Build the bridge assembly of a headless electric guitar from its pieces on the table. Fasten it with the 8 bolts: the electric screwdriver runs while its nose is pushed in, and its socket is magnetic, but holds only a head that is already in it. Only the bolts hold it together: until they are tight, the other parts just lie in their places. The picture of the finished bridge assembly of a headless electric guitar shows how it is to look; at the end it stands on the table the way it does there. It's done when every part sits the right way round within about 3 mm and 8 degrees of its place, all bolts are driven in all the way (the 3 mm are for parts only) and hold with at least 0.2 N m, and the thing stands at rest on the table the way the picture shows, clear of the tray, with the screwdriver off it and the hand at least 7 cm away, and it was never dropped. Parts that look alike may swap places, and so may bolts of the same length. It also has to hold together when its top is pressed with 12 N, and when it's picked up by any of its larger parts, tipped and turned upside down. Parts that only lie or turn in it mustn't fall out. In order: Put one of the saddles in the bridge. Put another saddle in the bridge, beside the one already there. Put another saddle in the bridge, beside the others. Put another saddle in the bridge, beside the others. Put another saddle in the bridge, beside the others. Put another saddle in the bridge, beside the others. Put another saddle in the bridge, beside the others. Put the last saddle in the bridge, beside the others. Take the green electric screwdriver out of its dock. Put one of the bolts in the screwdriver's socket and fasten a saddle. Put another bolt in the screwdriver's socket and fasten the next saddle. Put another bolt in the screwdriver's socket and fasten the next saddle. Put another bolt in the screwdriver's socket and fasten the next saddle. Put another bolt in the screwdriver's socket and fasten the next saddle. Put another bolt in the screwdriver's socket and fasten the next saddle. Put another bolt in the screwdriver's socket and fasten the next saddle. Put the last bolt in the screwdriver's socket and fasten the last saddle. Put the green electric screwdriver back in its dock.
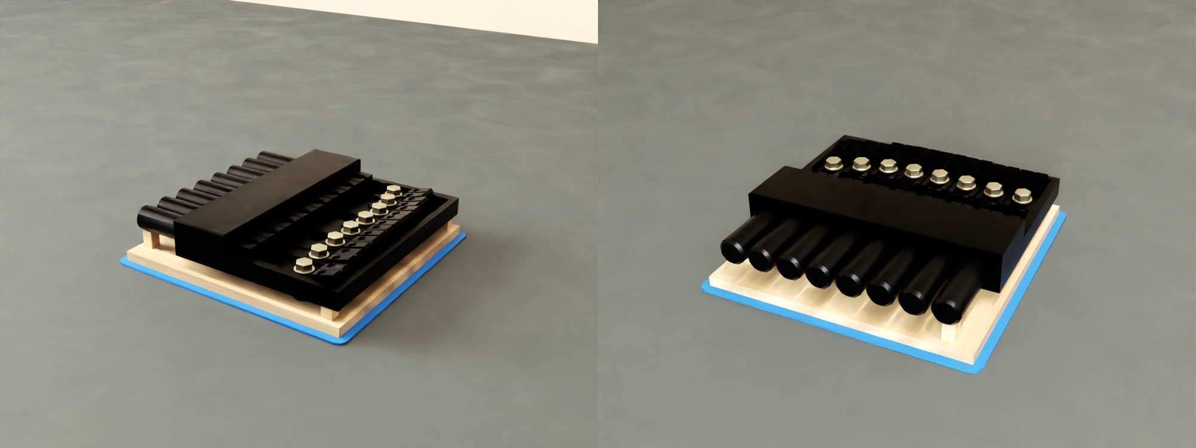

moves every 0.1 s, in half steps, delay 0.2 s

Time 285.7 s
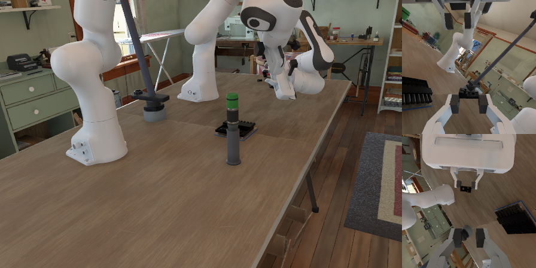C523 R559561558484575564512566426019e461473498 L560575573412469465491437577027e563493634

R498550539 L500500500
R497536523
R496518509499500498500
hold
hold
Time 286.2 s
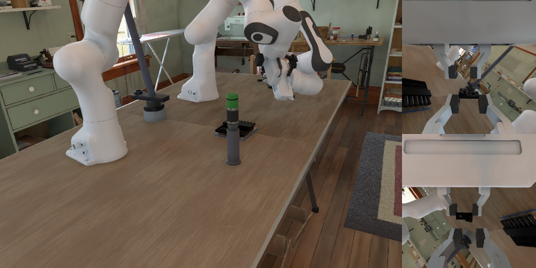C523 R559572567482577561510563423019e468478501 L560575573412469465491437577027e563493634

R502500499
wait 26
R497504507500502500500
R493508511
R493508511
R496508509
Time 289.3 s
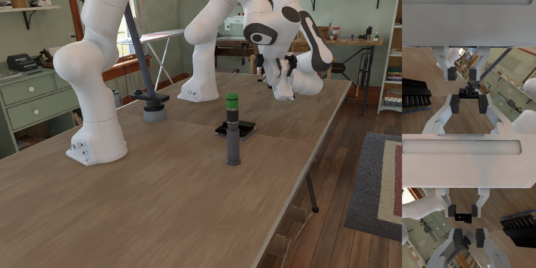C523 R559572568482577561509563423019e467478502 L560575573412469465491437577027e563493634

R498508508
R499506505
R499502503
R498502501
R498502501
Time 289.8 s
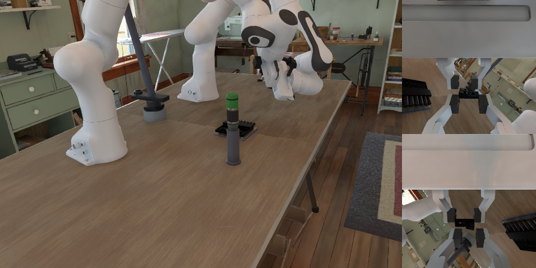C523 R558574570482577561509563423019e468479502 L560575573412469465491437577027e563493634

R498502501
R499502503
hold
hold
R500502500502502499489
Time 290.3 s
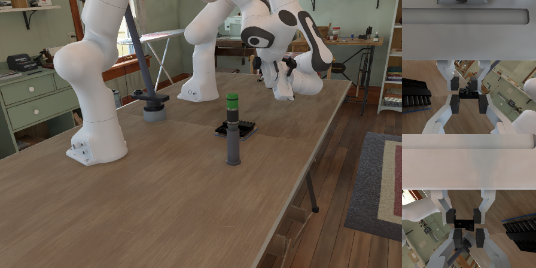C523 R558575571482577561509563423019e468479502 L560575573412469465491437577027e563493634

hold
R500500500500500500500
hold
hold
R500498500500500500497
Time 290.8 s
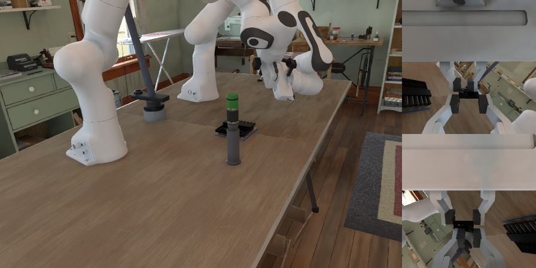C523 R558575571483577562509564423011e468479502 L560575573412469465491437577027e563493634

R500498500500500500497
R500500500500500500497
R500500500500500500497
R500500500500500500497
R500498500500500500497
R500498500500500500497
R500498500500500500497
R501498502500500500497
R501500502500500500497
R500500500500500500497
R500500500500500500504
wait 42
L500500500500500500515
L500500500500500500509
hold
hold
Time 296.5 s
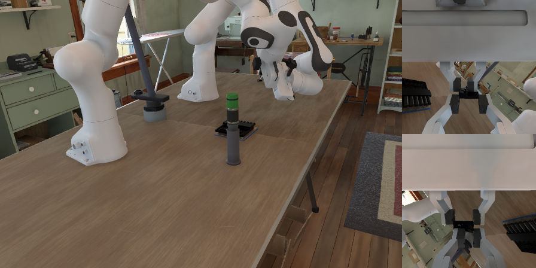C523 R558575571483577562509563423011e468479502 L560575573412469465491437577029e563493634

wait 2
R501498497 L503502501
R501488490 L517508509
R502476480 L535514519
R489472462494504501500 L549516543502498496500
R472476447489508504500 L554514563505498492500
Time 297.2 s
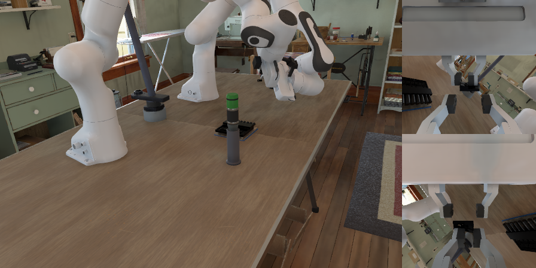C523 R558572569483577562509564423011e467477502 L563577575412469465491437577036e565495635

R453494442483514506500 L550508582507496489500e505490527
R435516443476518507500 L541506595510494485500
R429532452471522506500 L532498600514494480500
R430540458469522507500 L529494602518492475500
R431544462469524507500 L520492602520490471500
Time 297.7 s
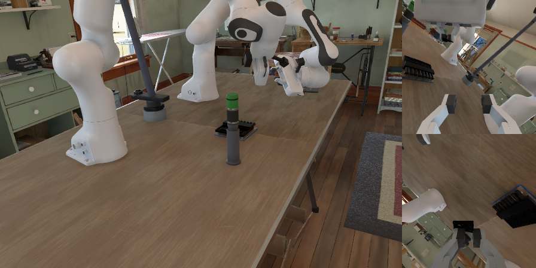C523 R543574554488587548492547412011e453467503 L576579600411485458478432570036e565492643

R432546464470524504500 L515498606522490470500
R434550468469526503500 L510504606522490470500
R434556468471526501500 L511506608524490469500
R437556470471526499500 L511508610524488469500
R443558471471526499500 L511506610523488468500
